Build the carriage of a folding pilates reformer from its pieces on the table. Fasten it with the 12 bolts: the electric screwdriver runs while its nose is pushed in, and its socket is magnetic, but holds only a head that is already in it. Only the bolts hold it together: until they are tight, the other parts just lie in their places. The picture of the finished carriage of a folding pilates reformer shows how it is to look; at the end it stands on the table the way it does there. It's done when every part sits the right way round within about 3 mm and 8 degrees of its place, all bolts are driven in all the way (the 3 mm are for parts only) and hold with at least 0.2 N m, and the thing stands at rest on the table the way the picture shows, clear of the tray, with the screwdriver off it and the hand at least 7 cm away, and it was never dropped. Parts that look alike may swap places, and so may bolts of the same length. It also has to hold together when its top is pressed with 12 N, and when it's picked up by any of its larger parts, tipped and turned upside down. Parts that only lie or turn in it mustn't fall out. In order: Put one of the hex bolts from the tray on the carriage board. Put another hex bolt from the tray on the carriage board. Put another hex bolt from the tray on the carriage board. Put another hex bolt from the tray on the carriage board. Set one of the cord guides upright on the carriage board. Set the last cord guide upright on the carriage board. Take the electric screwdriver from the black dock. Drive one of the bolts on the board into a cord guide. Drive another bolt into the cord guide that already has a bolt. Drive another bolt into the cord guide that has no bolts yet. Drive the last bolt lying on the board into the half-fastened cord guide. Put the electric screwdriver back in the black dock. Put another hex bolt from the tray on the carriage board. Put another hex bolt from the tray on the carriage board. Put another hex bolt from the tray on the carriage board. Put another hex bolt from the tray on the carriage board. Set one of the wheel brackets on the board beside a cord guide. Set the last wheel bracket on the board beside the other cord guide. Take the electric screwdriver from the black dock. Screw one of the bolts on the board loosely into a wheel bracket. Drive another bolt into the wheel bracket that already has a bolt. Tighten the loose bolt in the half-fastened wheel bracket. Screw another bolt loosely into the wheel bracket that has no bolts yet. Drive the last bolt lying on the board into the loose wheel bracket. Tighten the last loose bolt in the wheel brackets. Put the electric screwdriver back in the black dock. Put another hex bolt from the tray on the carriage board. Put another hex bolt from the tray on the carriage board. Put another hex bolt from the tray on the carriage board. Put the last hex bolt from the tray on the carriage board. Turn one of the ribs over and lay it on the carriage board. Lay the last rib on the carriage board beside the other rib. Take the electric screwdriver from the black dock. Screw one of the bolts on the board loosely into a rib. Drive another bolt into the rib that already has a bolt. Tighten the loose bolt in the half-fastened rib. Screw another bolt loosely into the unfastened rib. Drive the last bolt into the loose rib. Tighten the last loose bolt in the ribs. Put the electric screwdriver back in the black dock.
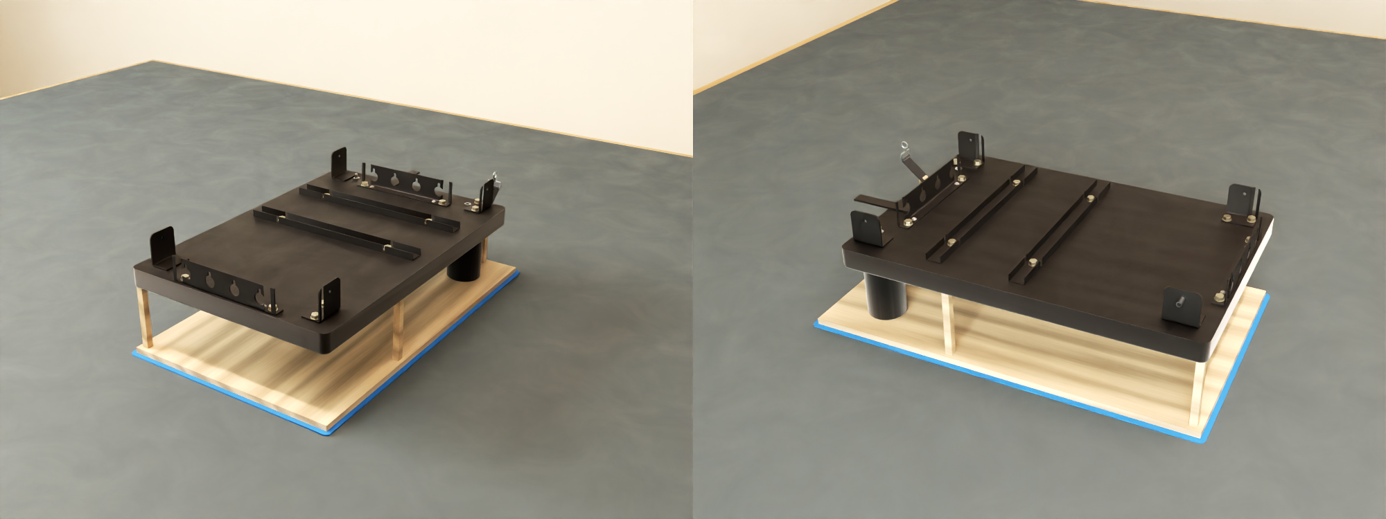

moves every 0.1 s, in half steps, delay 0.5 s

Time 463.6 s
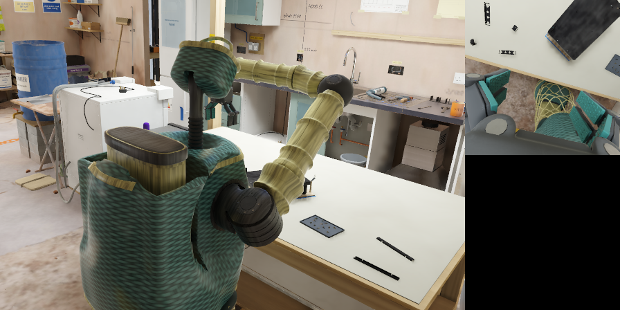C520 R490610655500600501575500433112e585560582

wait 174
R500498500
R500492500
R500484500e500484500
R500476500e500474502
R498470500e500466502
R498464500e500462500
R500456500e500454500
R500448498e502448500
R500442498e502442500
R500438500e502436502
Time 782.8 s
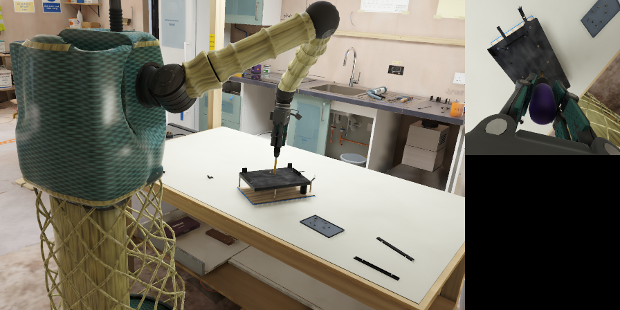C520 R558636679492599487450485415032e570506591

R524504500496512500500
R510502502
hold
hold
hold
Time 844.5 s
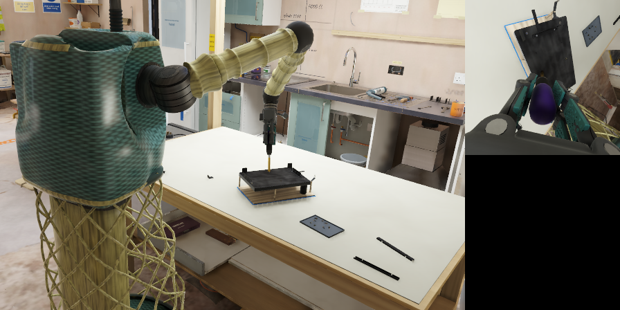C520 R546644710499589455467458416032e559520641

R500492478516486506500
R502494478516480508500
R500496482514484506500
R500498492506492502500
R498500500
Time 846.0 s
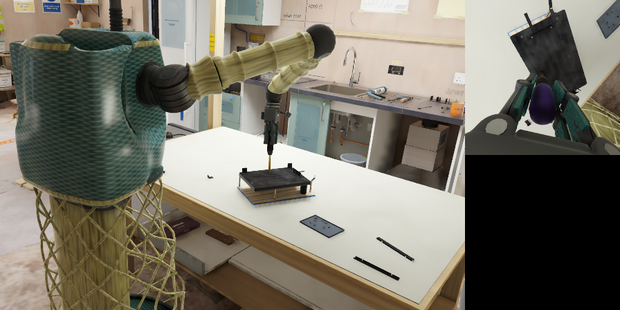C520 R547641701497598481463481409032e573523612

R498486500
R496482500
R498482498502500500500
R504482492506500500500
R508482482510500502500
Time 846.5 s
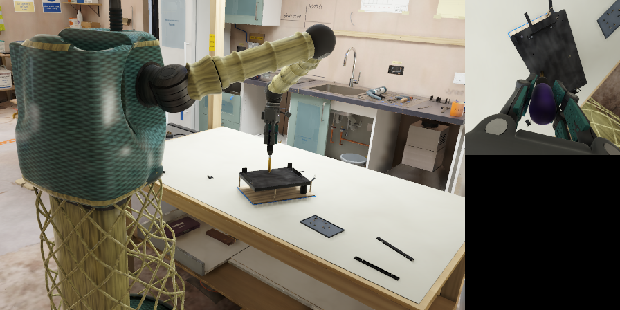C520 R547641701498598481463481409032e573522611

R508484472516500502500
R508486466522500502500
R508488472520500502500
R506494480512500500500
R502498490506500500500
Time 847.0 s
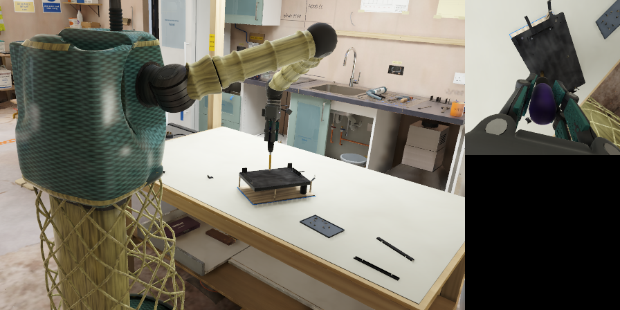C520 R548637699498599485463485408032e574521605

hold
hold
hold
R500498500
hold
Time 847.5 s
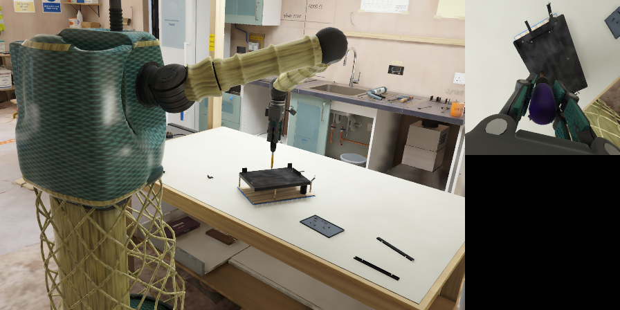C520 R549635692497600500464499407032e577524588

hold
hold
hold
hold
hold
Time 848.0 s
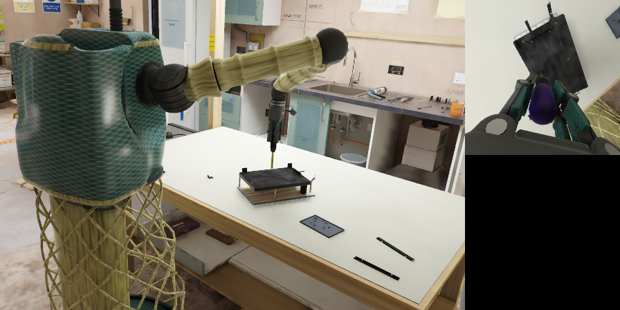C520 R550635692497600500464499407032e577524587

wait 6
R500496502500498500500
R504496502500494500500
R510496504500484500500
R518494508500474500500
R526494510500466498500
R532494512500458498500
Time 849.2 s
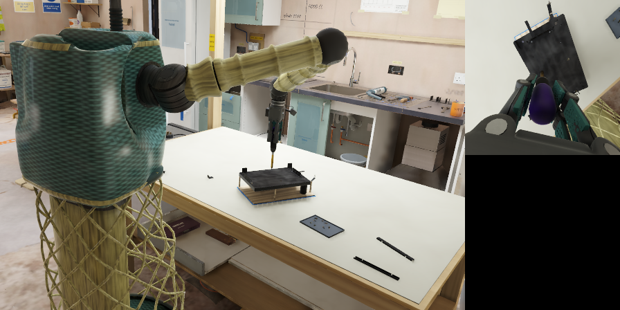C520 R550635692497600500464499407032e577524587

R534494514500454500500
R534496514500452500500
R534496514500452500500
R536494514502454498500
R536494514502452498500
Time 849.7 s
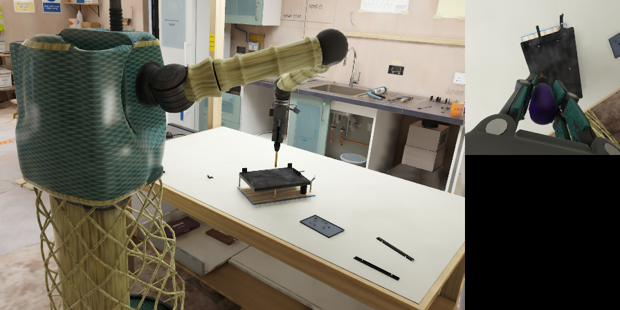C520 R556634694498600499491498400032e577525588

R536494512500452500500
R532496512498458500500
R526498510500466500500
R516500506500476500500
R508500504500486498500
